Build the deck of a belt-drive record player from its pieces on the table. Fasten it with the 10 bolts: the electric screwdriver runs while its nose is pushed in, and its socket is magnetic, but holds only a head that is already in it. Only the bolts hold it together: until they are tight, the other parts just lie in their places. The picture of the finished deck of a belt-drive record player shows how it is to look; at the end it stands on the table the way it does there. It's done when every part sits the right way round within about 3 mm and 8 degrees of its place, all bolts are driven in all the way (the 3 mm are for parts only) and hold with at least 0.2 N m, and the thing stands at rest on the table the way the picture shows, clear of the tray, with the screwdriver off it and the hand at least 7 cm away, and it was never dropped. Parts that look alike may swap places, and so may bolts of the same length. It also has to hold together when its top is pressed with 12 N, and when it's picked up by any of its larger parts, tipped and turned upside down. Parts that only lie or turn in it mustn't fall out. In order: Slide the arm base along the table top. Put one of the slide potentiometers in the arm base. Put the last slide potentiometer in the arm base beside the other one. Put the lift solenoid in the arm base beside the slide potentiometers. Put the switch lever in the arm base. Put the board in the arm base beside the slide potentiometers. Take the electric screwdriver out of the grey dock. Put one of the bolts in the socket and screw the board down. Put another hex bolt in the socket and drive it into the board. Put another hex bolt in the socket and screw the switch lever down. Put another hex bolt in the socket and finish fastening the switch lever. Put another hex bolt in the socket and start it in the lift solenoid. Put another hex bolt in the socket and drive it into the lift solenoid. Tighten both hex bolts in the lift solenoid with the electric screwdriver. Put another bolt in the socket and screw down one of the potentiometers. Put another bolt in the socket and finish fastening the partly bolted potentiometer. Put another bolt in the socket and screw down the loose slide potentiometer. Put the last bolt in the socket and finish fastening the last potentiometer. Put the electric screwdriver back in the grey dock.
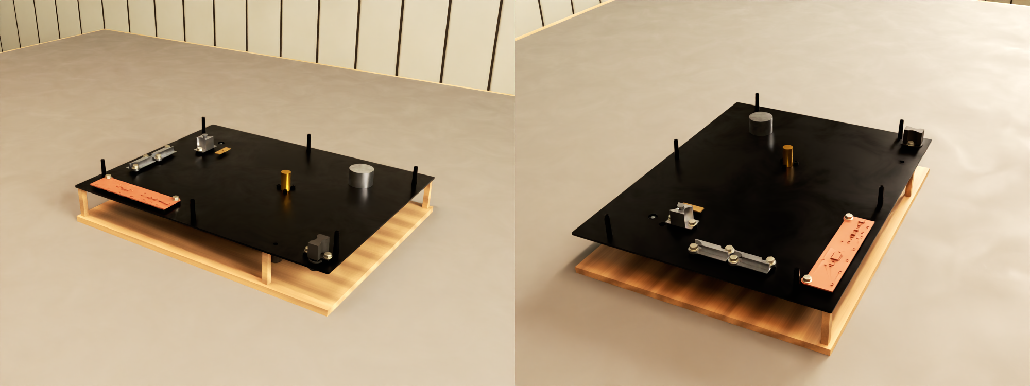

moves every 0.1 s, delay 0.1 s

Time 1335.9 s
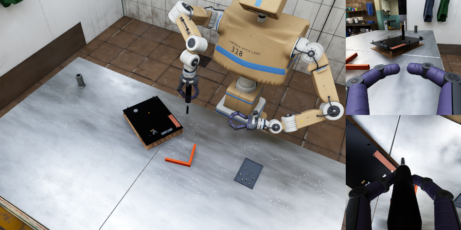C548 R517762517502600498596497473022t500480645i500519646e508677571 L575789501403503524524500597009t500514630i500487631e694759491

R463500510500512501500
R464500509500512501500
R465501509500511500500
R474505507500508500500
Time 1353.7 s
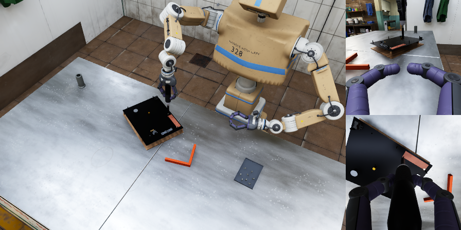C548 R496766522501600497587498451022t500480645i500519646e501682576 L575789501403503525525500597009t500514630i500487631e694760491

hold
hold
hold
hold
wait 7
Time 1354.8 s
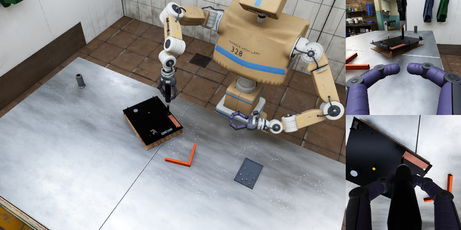C548 R496766522501600497587498451022t500480645i500519646e501682576 L575789501403503525525500597009t500514630i500487631e694760491

hold
hold
hold
hold
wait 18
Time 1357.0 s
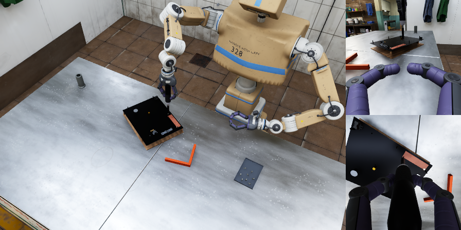C548 R496766522501600497587498451022t500480645i500519646e501682576 L575789501403503525525500597009t500514630i500487631e694760491

hold
hold
hold
hold
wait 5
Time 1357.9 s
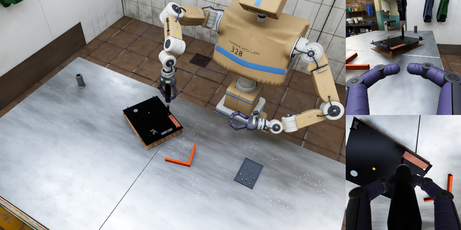C548 R496766522501600497587498451022t500480645i500519646e501682576 L575789501403503525525500597009t500514630i500487631e694760491

hold
hold
hold
hold
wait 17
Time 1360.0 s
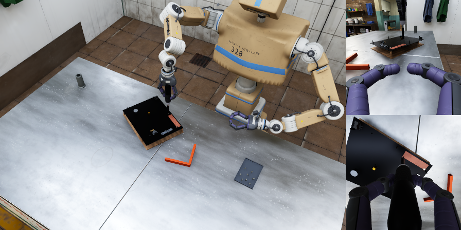C548 R496766522501600497587498451022t500480645i500519646e501682576 L575789501403503525525500597009t500514630i500487631e694760491

hold
hold
hold
hold
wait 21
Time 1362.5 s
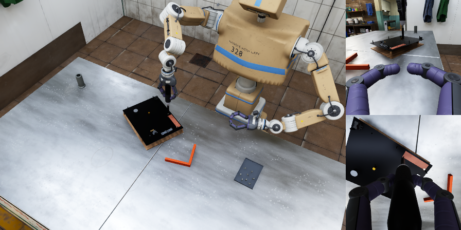C548 R496766522501600497587498451022t500480645i500519646e501682576 L575789501403503525525500597009t500514630i500487631e694760491

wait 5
R501499501e504499497
R502502500
R503506500
R502508500
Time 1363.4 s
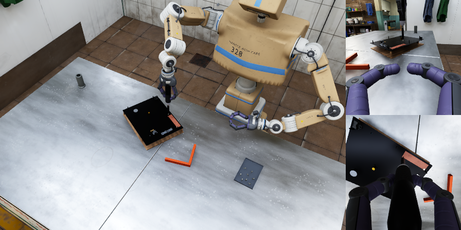C548 R496767522501600497587498450022t500480645i500519646e501682575 L575789501403503525525500597009t500514630i500487631e694760491

R501507500500500499500
R501503501
hold
hold
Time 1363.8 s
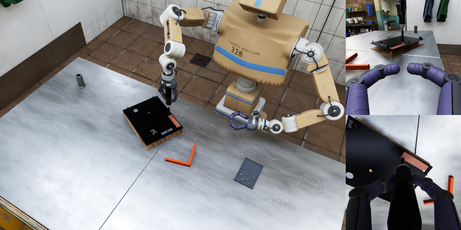C548 R497770521502600497587497451022t500480645i500519646e501683575 L575789501403503525525500597009t500514630i500487631e694760491

hold
Rt500529485
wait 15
R499498502
hold
R499498502
R500498502
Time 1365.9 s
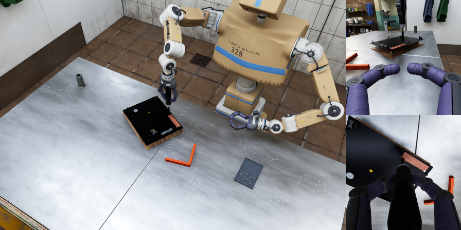C548 R496770522502600497587497451022t500480645i500519646e501683575 L575789501403503525525500597009t500514630i500487631e694760491

hold
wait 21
R501499502
R501500502
R501501501
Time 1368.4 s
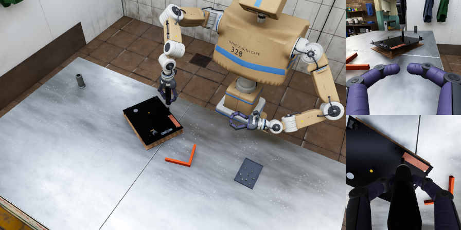C548 R496771522502600497587497450022t500480645i500519646e500684575 L575789501403503525525500597009t500514630i500487631e694760491

R500501501
R500501501
R500501502
R501501502
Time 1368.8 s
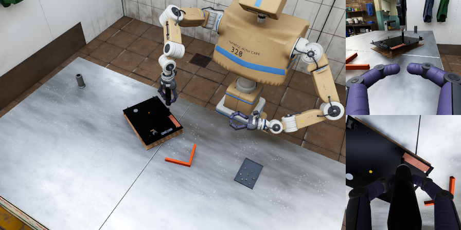C548 R496772522502600497587497450022t500480645i500519646e500684575 L575789501403503525525500597009t500514630i500487631e694760491

R501498501
hold
R500498501
hold
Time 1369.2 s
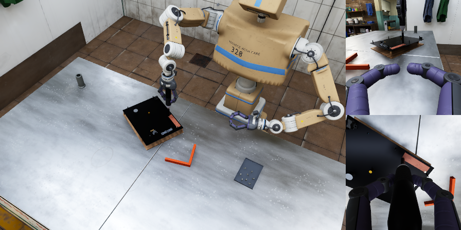C548 R496772522502600497587497451022t500480645i500519646e500685575 L575789501403503525525500597009t500514630i500487631e694760491

hold
hold
hold
hold
hold
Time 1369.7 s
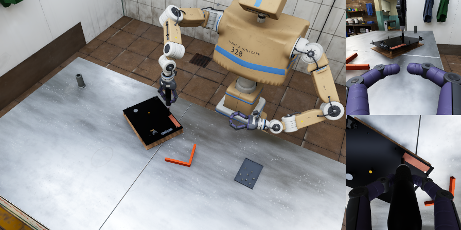C548 R496772522502600497587497450022t500480645i500519646e500685575 L575789501403503525525500597009t500514630i500487631e694760491

hold
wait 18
R501500502
R501504502
R500507502
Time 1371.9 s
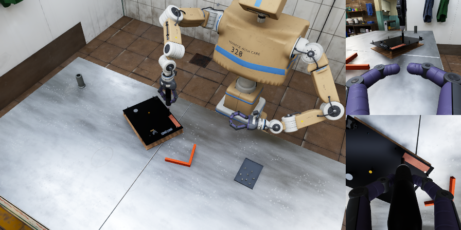C548 R496773522502600497587497450022t500480645i500519646e500685575 L575789501403503525525500597009t500514630i500487631e694760491

R500508502
R500508502
R501508502t500528486
hold
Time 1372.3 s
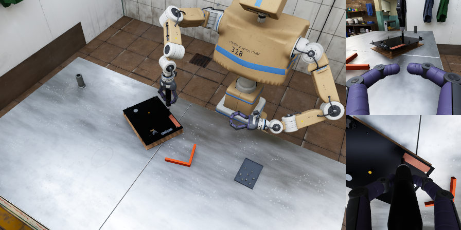C548 R496773522501600497587497450022t500481645i500519646e500686575 L575789502403503525525500597009t500514630i500487631e694760491

R500509502
hold
hold
Ri500460477
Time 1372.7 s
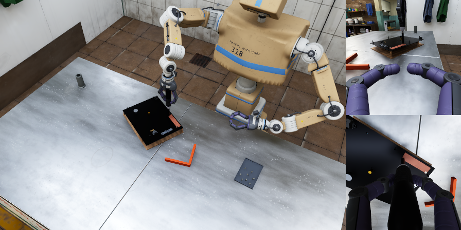C548 R496774522501600497587497450022t500481645i500519646e500686574 L575789501403503525525500597009t500514630i500487631e694760491

hold
R500509502
hold
hold
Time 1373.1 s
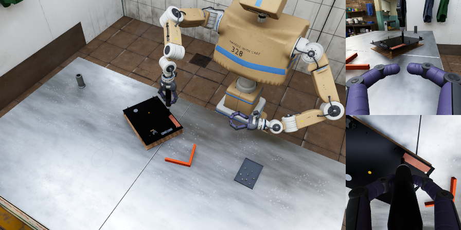C548 R496774521501600497587497450022t500481645i500519646e500686574 L575789501403503525525500597009t500514630i500487631e694760491

hold
hold
hold
hold
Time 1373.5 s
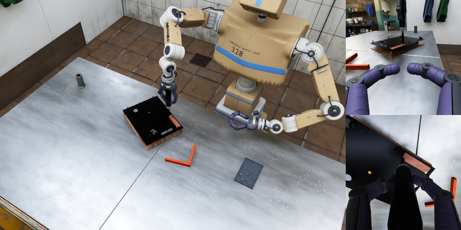C548 R496774521501600497587497450022t500481645i500519646e500686574 L575789501403503525525500597009t500514630i500487631e694760491

R500509503
hold
hold
hold
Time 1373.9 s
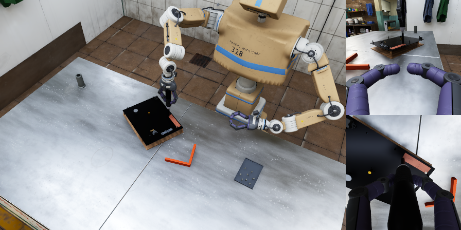C548 R496774522501600497587497450022t500481645i500519646e500686574 L575789501403503525525500597009t500514630i500487631e694760491

hold
hold
R500509502
hold
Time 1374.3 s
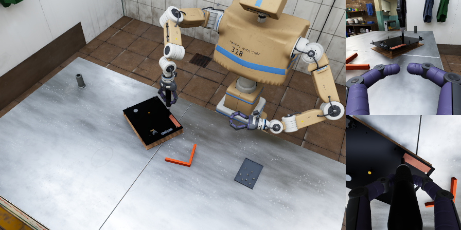C548 R496774522501600497587497450022t500481645i500519646e500686574 L575789501403503525525500597009t500514630i500487631e694760491

hold
hold
hold
R500509503500500500500
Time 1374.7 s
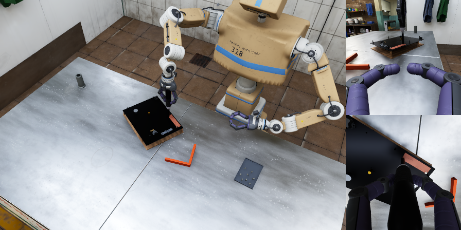C548 R496774521502600497587497451022t500481645i500519646e500686574 L575789501403503525525500597009t500514630i500487631e694760491

hold
hold
hold
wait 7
Re486546496
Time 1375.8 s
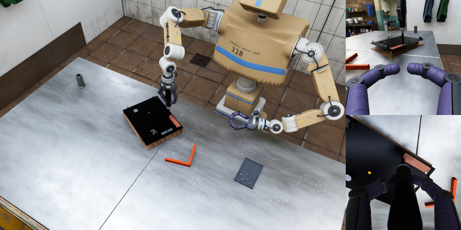C548 R496774522501600497587497451022t500481645i500519646e500686574 L575789501403503525525500597009t500514630i500487631e694760491

hold
R498509506
hold
hold
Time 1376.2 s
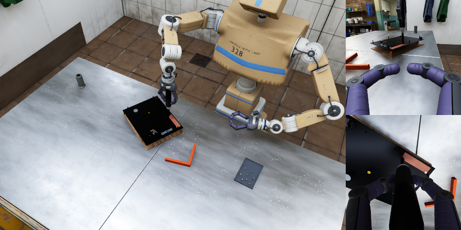C548 R496774521501600496587497451022t500481645i500519646e496696574 L575789501403503525525500597009t500514630i500487631e694760491

hold
hold
hold
R500508503
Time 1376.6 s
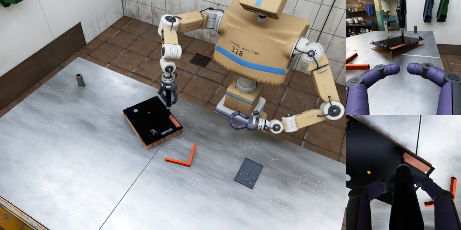C548 R496774521501600496587497451022t500481645i500519646e496696574 L575789501403503525525500597009t500514630i500487631e694760491

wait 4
R500506503
R500500503e503496498
R498495503500500499500
R494496507498500496500e494495510
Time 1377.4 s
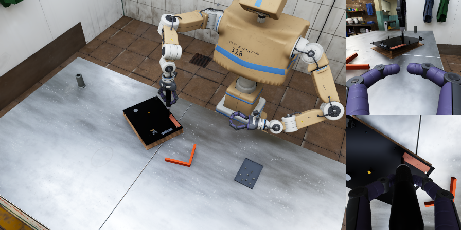C548 R496773521502600496587496451022t500481645i500519646e496695575 L575790501403503525525500597009t500514630i500487631e694760491

R493498509496500494500
R496496507e494496509
R500494503500500500500
R503492500502500502500e509491492
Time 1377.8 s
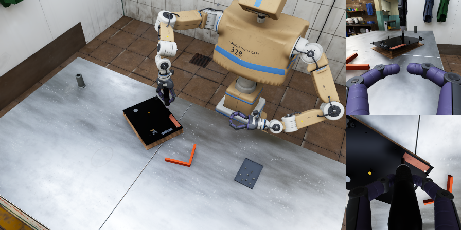C548 R494773523507599493587490451022t500481645i500519646e494693579 L575789501403503525525500597009t500514630i500487631e694760491

R505492499503500503500
R506494498503500504500e513491487
R506496499502500504500
R504497500
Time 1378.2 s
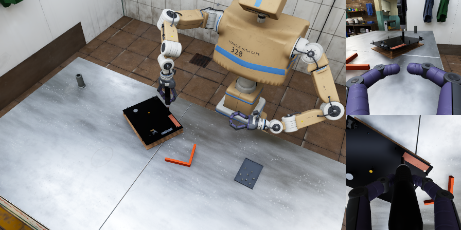C548 R496771522502600496587496451022t500481645i500519646e497689575 L575789501403503525525500597009t500514630i500487631e694760491

hold
hold
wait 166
R501496502
R500492502e505494497
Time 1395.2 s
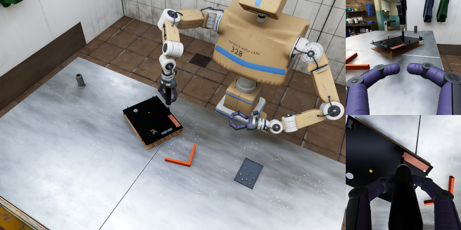C548 R496771522502600497587497451022t500481645i500519646e498689575 L575789501403503525525500597009t500514630i500487631e694760491

R500489501
R501490501
R500492501e506494497
hold
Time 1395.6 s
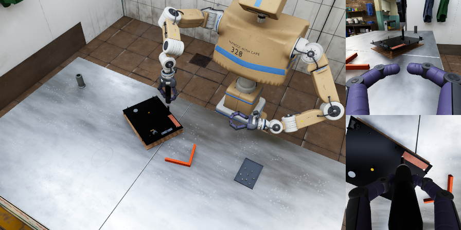C548 R496767522502600497587497451022t500481645i500519646e499686576 L575789501403503525525500597009t500514630i500487631e694760491

hold
R501498502
hold
hold
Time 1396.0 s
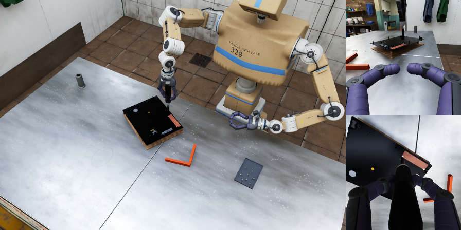C548 R496767522502600497587497451022t500481645i500519646e499686576 L575789501403503525525500597009t500514630i500487631e694760491

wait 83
R501495501
R501491501
R501490501e506492496
R500492501
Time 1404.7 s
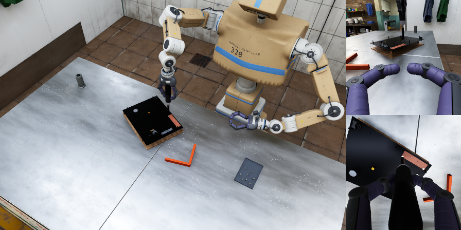C548 R496765522502600497587497451022t500481645i500519646e500684576 L575789501403503525525500597009t500514630i500487631e694760491

R500494501
hold
hold
hold
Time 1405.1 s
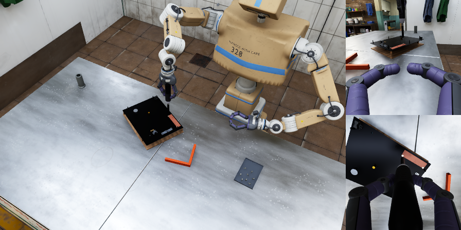C548 R496764522502600497587497451022t500481645i500519646e501683576 L575789501403503525525500597009t500514630i500487631e694760491

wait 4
Rt500529486
B500500494
B501499480
B502498463
B503497449
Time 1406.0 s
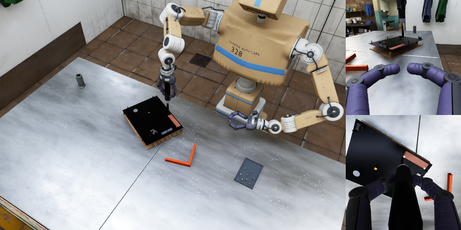C548 R494764526501600497585497447022t500481645i500519646e500683582 L572789503404503528528500596009t500514630i500487631e688760486

B503496440
B503496439
B503497445
B502498456
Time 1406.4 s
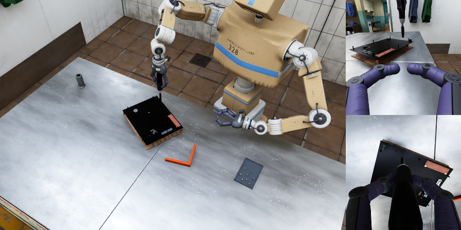C548 R483764548501600496575497434022t500481645i500519646e499683602 L556789511410503544544500590009t500514630i500487631e668760475

B501498472
hold
R502498501501500500500
hold
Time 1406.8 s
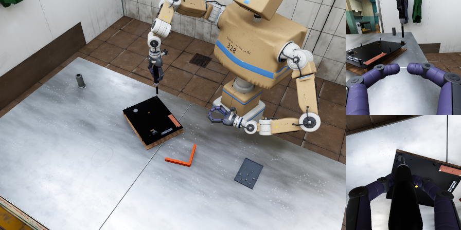C548 R480764557501600496570497429022t500481645i500519646e500683607 L551789516414503550550500586009t500514630i500487631e662760473

hold
hold
hold
hold
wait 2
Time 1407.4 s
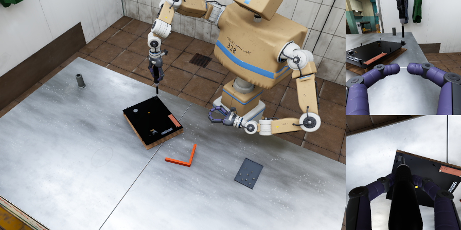C548 R480764557501600497570497429022t500481645i500519646e500683607 L551789515414503550550500586009t500514630i500487631e662760473

hold
hold
hold
hold
hold
hold
hold
hold
hold
hold
hold
hold
hold
hold
hold
Ri500460477
hold
hold
hold
hold
hold
hold
hold
hold
hold
hold
hold
hold
hold
hold
hold
hold
hold
hold
hold
hold
hold
hold
hold
hold
hold
hold
hold
hold
hold
hold
hold
hold
hold
hold
hold
Rt500529485
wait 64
Ri500460478
hold
hold
hold
hold
hold
hold
hold
hold
hold
hold
hold
hold
hold
hold
hold
hold
hold
Ri500460477
hold
hold
hold
hold
hold
hold
L501499500
L505498493496500497500
L509498485492500494500
L513497475488501490500
L517497466485502487500
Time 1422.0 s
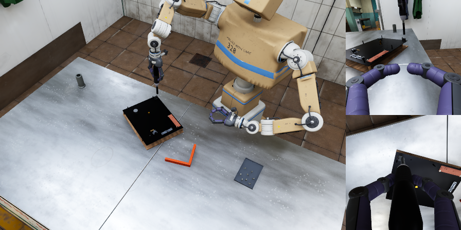C548 R480764557501600497570497429022t500481645i500519646e500683607 L553790511414512550550504586009t500514630i500487631e665753468

L522497462483502485500
L525497460481503484500
L524497459481504484500
L522498458482505484500
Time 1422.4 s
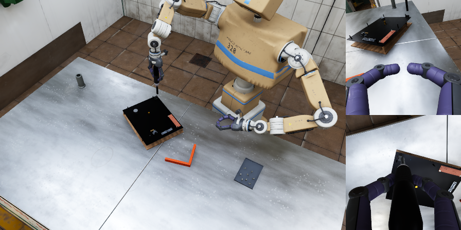C548 R480764556501600497570497429022t500481645i500519646e500683607 L562790494421542545555515582009t500514630i500487631e671738461

L522499458482506483500
L521500460482506482500t500501500i500499500
L522498459482507482500
L523497459483507482500e479478490
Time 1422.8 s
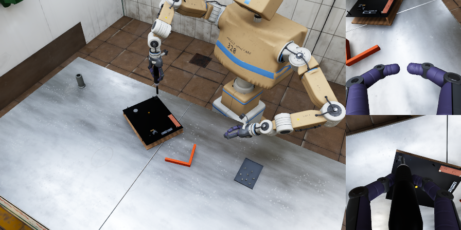C548 R480764556501600497570497429022t500481645i500519646e500683607 L572791475438570536566521572010t500514630i500487631e668728457

L521497459484507481500
L519497457484508481500
L518498458485509481500e461481493
L518500460486509480500e459475494
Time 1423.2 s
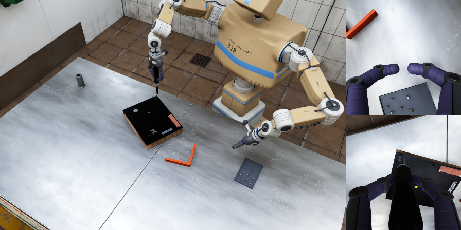C548 R480764556501600497570497429022t500481645i500519646e500682607 L581790456461589523578519560011t500515630i500486631e658720455

L518500461486509480500e457470497
L518501462486509480500e457472500
L516506468488508483500e460478503
L516517473490506485500
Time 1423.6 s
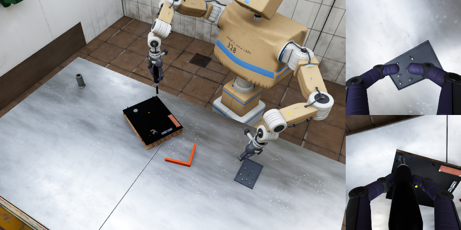C548 R480764556501600497570497429022t500481645i500519646e500683607 L589792438488599508589507546011t500515630i500486631e643709454

L509523483494504491500e473502504
L507531492496503495500
L503525498
L501516501
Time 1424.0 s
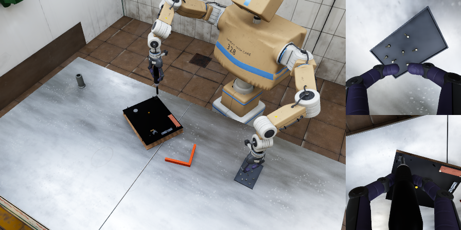C548 R480764556501600497570497429022t500481645i500519646e500684607 L593803431500600501591500541011t500515630i500486631e636712455

L501509502
L501502502
hold
hold
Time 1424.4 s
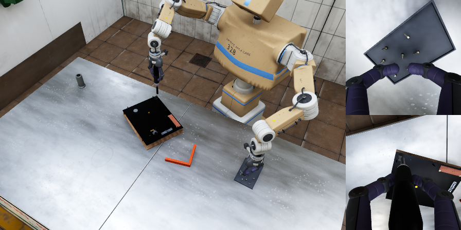C548 R480764556501600497570497429022t500481645i500519646e500684607 L593806431500600500591500541011t500515630i500486631e636713455

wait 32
L501501502
L500506502
L500510502t500499500i500501500
L501511501
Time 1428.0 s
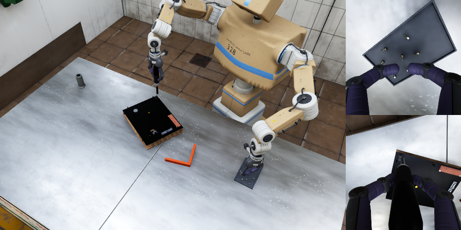C548 R480764556501600497570497429022t500481645i500519646e500684607 L593808432500600501591500541011t500514630i500486631e635715455

L501511501
L501508501
L501505502
hold
